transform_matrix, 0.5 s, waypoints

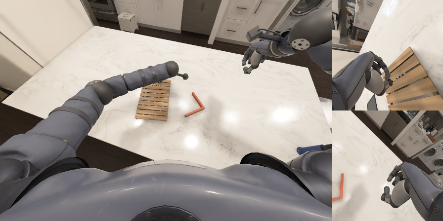R 471 -329 274, 0 0 -100, 98 -21 0, 6, tips 18 32 106, 18 62 108, 6 44 74, -10 41 66, -21 39 60. L 619 37 55, 0 43 -90, -100 -1 0, 0, tips 18 -41 106, 19 -53 107, 7 -45 63, -10 -43 56, -22 -42 51. Base. Camera 114 -2 597, 46 -1 -89, -2 -100 0
right matrix: 0.213 0.977 0.001 0.471 0.977 -0.213 -0.004 -0.329 -0.004 0.002 -1.000 0.274; gripper: 0.006; thumb: 0.018 0.032 0.106; index: 0.018 0.062 0.108; middle: 0.006 0.044 0.074; ring: -0.010 0.041 0.066; little: -0.021 0.039 0.060
left matrix: 0.005 -1.000 -0.002 0.619 -0.903 -0.006 0.429 0.037 -0.429 0.000 -0.903 0.055; gripper: 0.000; thumb: 0.018 -0.041 0.106; index: 0.019 -0.053 0.107; middle: 0.007 -0.045 0.063; ring: -0.010 -0.043 0.056; little: -0.022 -0.042 0.051
base: 0.000 0.000 0.000

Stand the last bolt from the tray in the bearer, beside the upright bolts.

right matrix: 0.212 0.977 0.001 0.471 0.977 -0.212 -0.004 -0.329 -0.004 0.002 -1.000 0.275; gripper: 0.007; ring: -0.010 0.040 0.066
left matrix: -0.100 -0.994 0.054 0.607 -0.863 0.114 0.493 -0.001 -0.496 0.003 -0.868 0.060; thumb: 0.018 -0.045 0.103; index: 0.020 -0.048 0.104
